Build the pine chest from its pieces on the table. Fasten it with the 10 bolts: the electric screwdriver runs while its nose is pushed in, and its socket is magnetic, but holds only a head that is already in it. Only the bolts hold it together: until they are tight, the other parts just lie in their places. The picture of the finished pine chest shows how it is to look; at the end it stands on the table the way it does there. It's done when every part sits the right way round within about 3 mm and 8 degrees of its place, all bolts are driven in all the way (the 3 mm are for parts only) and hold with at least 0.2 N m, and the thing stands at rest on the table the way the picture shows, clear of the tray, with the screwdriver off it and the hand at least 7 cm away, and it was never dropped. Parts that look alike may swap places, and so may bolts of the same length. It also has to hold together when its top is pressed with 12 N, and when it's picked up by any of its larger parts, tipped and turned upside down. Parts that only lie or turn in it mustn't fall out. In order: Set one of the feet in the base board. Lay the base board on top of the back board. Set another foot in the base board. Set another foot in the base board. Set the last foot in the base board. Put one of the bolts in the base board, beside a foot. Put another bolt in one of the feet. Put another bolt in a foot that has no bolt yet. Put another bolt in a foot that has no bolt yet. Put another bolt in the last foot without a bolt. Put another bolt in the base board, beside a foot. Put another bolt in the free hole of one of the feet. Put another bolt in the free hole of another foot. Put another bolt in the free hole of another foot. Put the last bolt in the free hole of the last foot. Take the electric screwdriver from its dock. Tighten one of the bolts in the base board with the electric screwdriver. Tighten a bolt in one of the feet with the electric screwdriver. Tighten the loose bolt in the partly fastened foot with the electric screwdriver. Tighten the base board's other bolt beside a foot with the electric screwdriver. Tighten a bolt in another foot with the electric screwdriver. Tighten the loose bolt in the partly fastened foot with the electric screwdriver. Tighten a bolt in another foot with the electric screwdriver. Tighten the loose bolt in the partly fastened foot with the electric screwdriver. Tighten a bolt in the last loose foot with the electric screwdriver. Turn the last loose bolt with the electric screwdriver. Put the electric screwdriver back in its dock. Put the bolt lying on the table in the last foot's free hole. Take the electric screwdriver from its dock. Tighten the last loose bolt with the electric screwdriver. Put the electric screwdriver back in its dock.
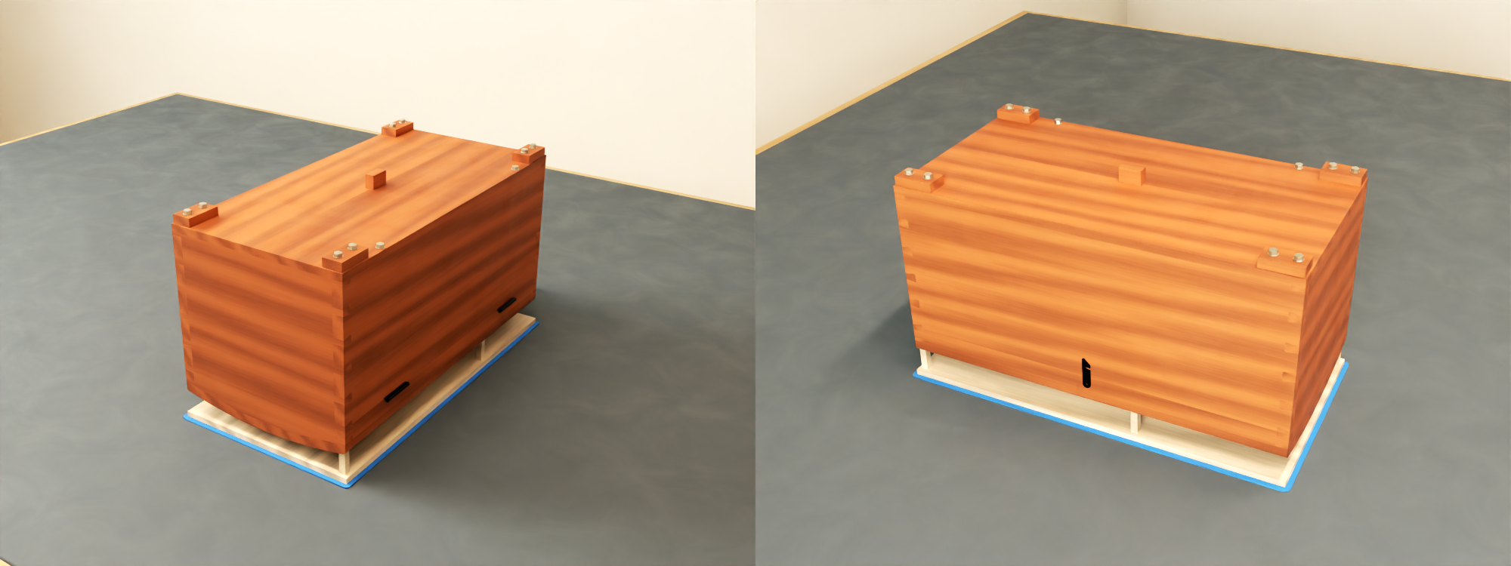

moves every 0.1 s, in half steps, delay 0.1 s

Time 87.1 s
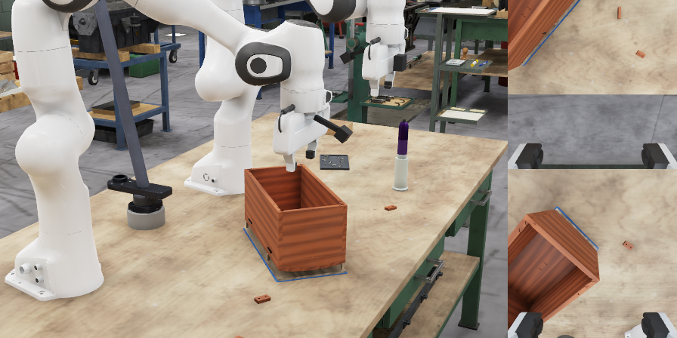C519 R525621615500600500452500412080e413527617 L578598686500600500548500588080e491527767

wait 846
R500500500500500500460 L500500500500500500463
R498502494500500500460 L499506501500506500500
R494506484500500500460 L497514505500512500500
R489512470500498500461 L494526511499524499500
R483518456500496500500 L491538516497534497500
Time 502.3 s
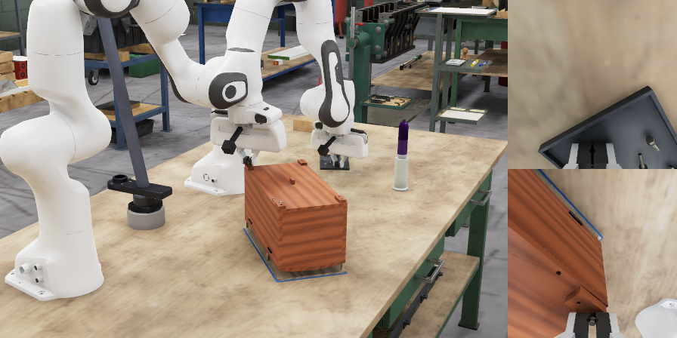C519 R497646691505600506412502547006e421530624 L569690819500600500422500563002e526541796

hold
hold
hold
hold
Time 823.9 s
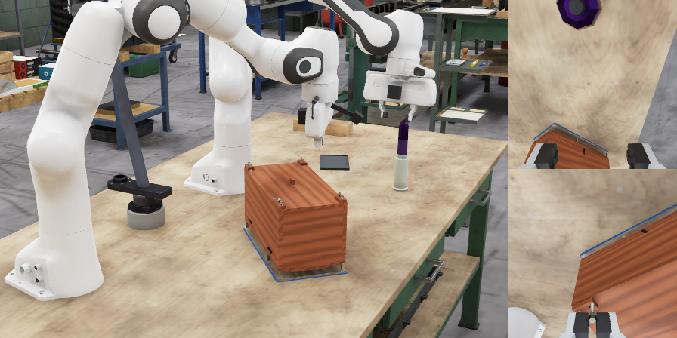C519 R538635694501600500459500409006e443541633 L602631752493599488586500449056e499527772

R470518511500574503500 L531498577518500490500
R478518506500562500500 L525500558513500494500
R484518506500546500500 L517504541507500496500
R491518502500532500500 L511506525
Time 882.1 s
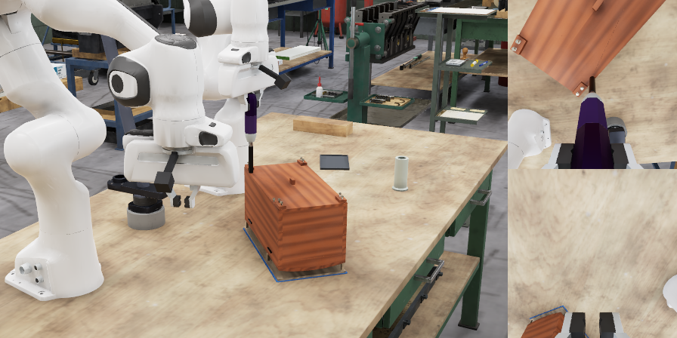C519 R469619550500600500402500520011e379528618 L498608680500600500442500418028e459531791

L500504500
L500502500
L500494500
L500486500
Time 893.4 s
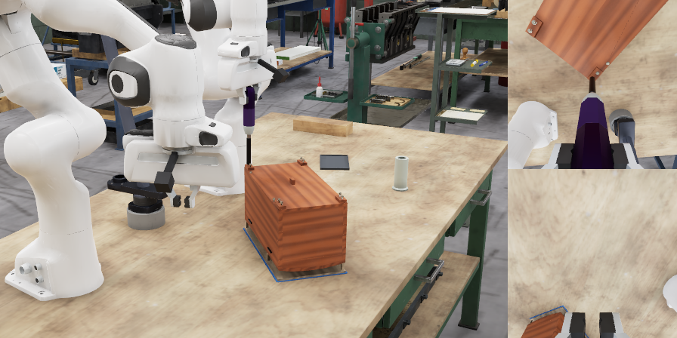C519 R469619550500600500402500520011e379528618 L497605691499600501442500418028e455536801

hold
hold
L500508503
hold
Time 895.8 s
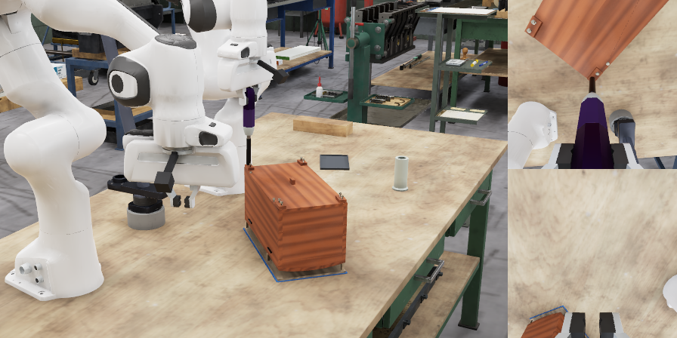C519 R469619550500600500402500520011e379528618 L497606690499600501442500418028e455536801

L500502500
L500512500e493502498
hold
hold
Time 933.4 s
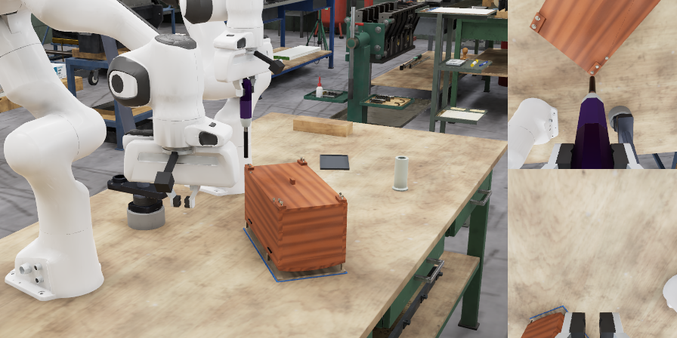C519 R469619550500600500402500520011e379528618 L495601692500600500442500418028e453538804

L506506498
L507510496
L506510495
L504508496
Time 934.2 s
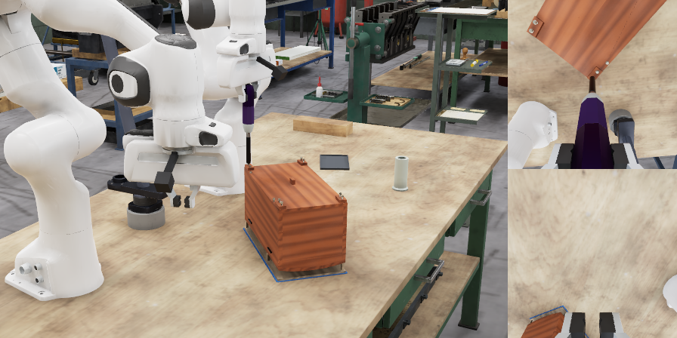C519 R469619550500600500402500520011e379528618 L497604691500600500442500418028e454537802

L500502500
L500502500
hold
hold
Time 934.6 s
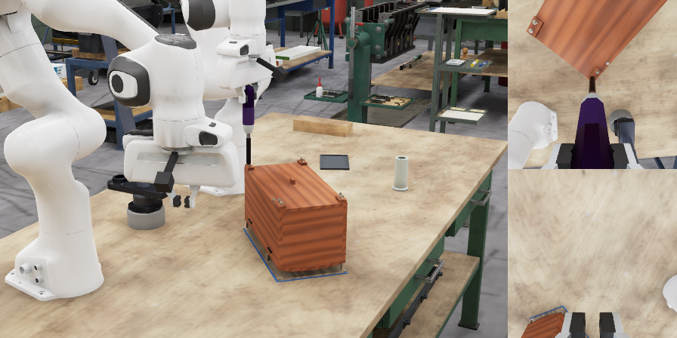C519 R469619550500600500402500520011e379528618 L497605691500600500442500418028e454537802

hold
hold
hold
hold
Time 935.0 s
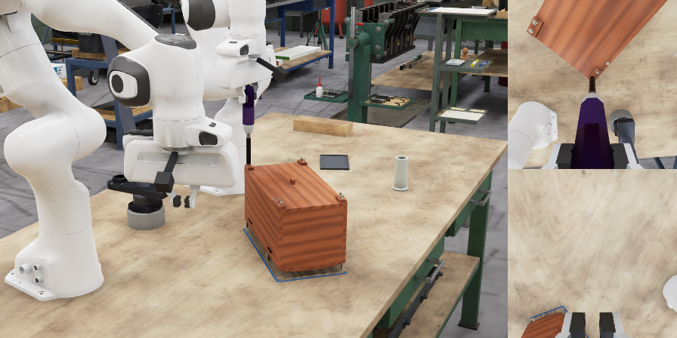C519 R469619550500600500402500520011e379528618 L497605691500600500442500418028e454537802

hold
hold
hold
hold
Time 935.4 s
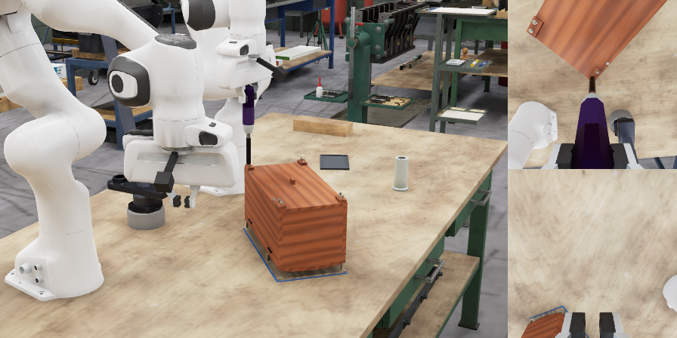C519 R469619550500600500402500520011e379528618 L497605691500600500442500418028e454537802

L501502499
L501502501
hold
L500502503
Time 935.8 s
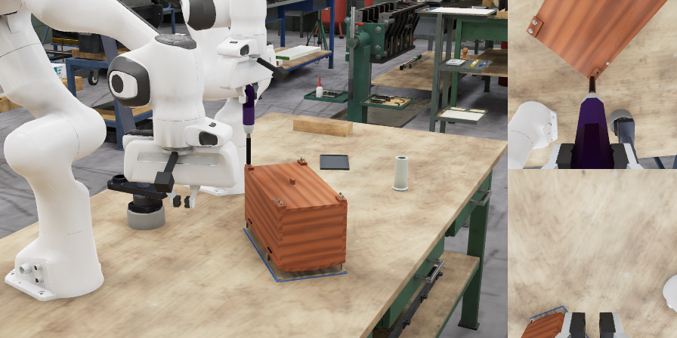C519 R469619550500600500402500520011e379528618 L497605691500600500442500418028e454537802

L497502500
hold
L497502497
L501502499
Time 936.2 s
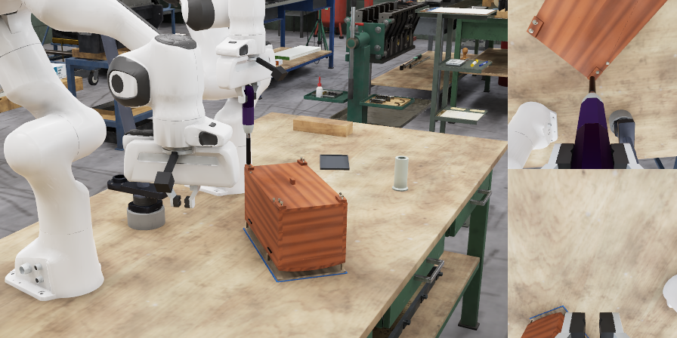C519 R469619550500600500402500520011e379528618 L497605691501600500442500418028e454537802

L504502499
L503502500
L500504500
L499504501
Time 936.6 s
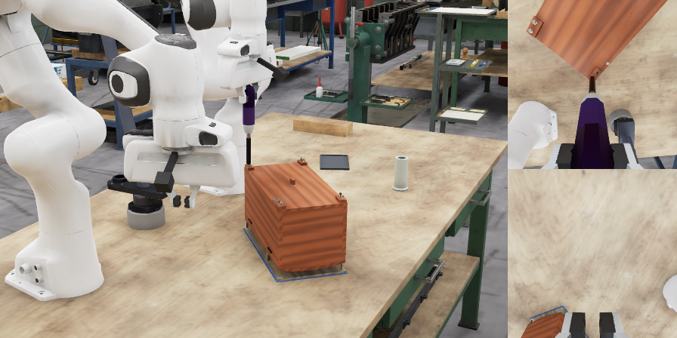C519 R469619550500600500402500520011e379528618 L497605691500600500442500418028e454536802

L499506501
L500508500
L500510500
L500510500
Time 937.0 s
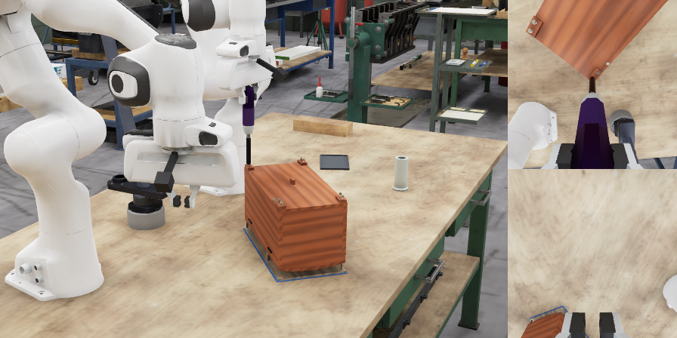C519 R469619550500600500402500520011e379528618 L497605691500600500442500418028e454536802

L500510500
hold
L500508500
hold
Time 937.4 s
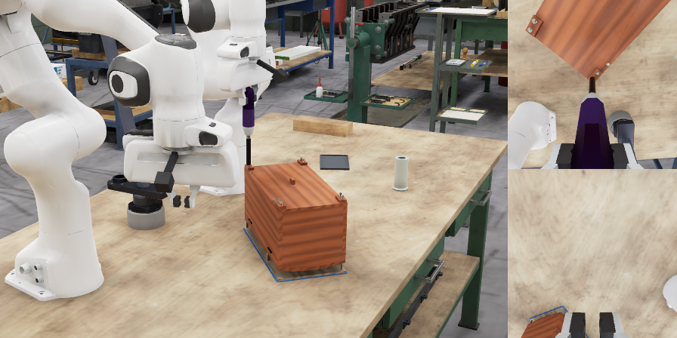C519 R469619550500600500402500520011e379528618 L497606691500600500443500418028e454536802

hold
hold
hold
hold
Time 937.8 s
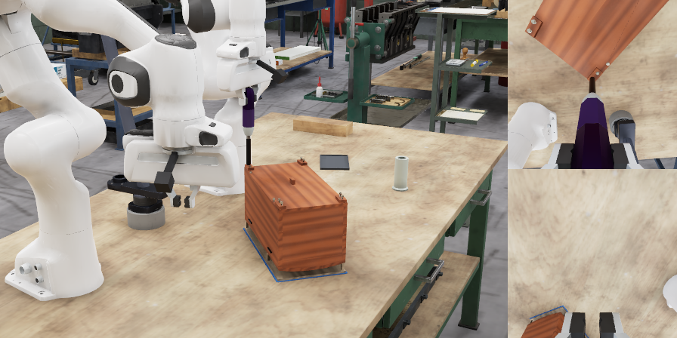C519 R469619550500600500402500520011e379528618 L497606691500600500442500418028e454536802

hold
hold
hold
hold
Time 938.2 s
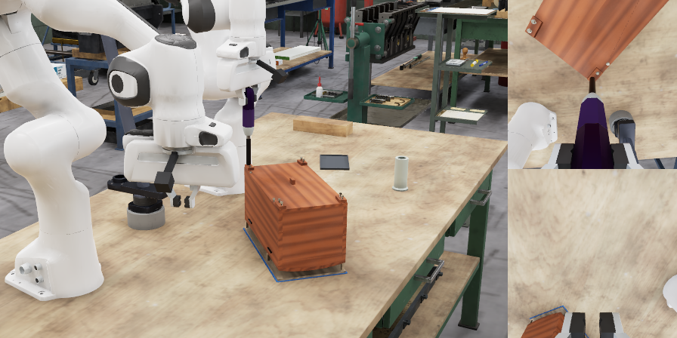C519 R469619550500600500402500520011e379528618 L497606691500600500442500418028e454536802

hold
hold
hold
L500506500
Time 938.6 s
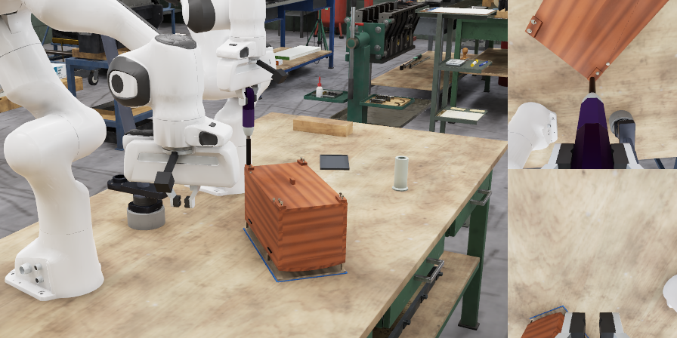C519 R469619550500600500402500520011e379528618 L497606691500600500442500418028e454536802

L500500500
L501496501
L501504501
L500512500
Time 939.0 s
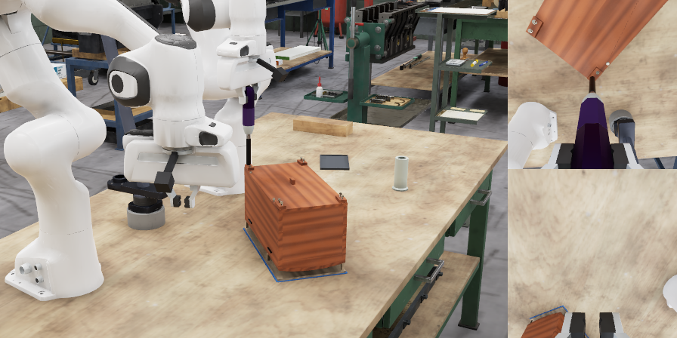C519 R469619550500600500402500520011e379528618 L497605691500600500442500418028e454536802

hold
L500508500
L500504500
L500500500
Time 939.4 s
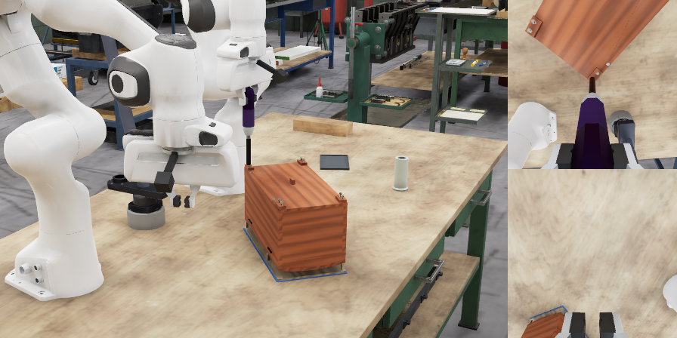C519 R469619550500600500402500520011e379528618 L497606691500600500442500418028e454536802

L500494500e493502498
L500488503
L497482503
L493474504
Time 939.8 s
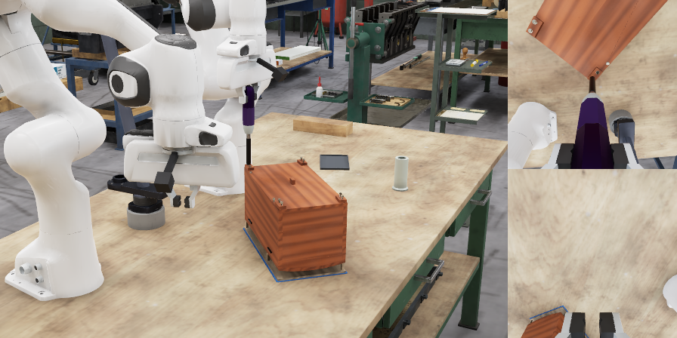C519 R469619550500600500402500520011e379528618 L497604691500600500442500418028e453537803

L493478504
L494486505
hold
hold
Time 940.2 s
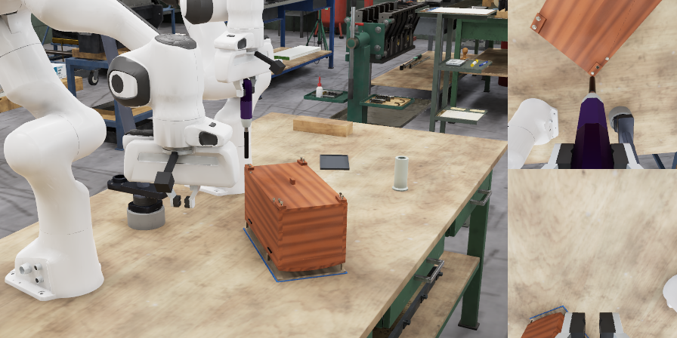C519 R469619550500600500402500520011e379528618 L495601692500600500442500418028e453538804

hold
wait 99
L500496497500504500500
L502494493500510500500
L504490480500518500500
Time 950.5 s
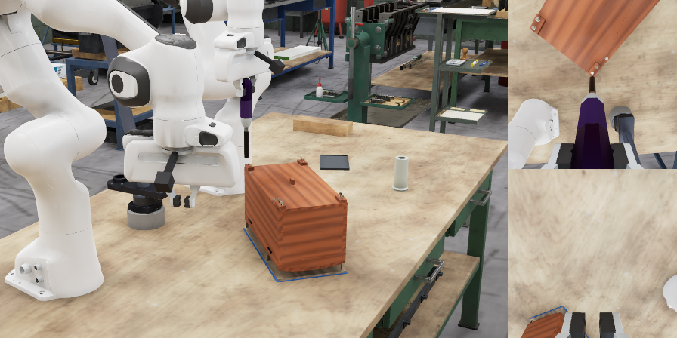C519 R469619550500600500402500520011e379528618 L496600691500600500439500420028e453537804

L507488469500526500500
L511486452500532500500
L518484436500534500500
L522486419500534500500
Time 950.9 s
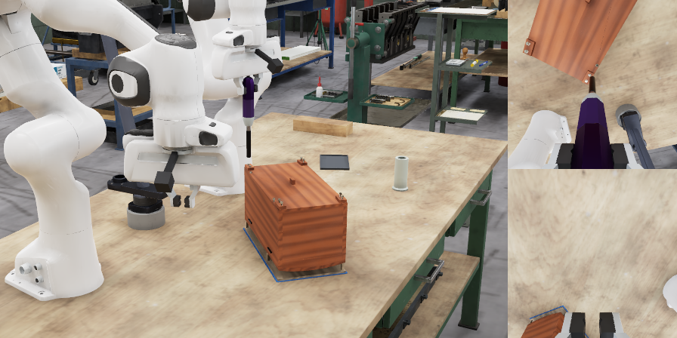C519 R469619550500600500402500520011e379528618 L498598682500600500423500436028e461532795

L524488406500532500500
L527492398499526501500
R500500500 L529494394499520501500
L529500394499514501500
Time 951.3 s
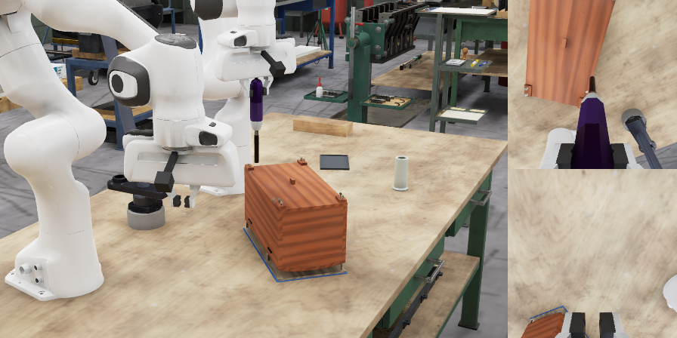C519 R469619550500600500402500520011e379528618 L504596661500600501412500453028e474526776

L526506397499510499500
L524512406499506499500
L522514416
L517516432497502500500
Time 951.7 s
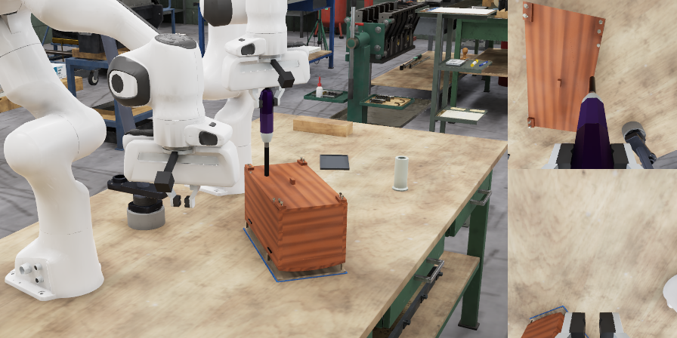C519 R469619550500600500402500520011e379528618 L509598641500600501410500457028e486528757

L512518447
L506516462
L504512478
L502508490
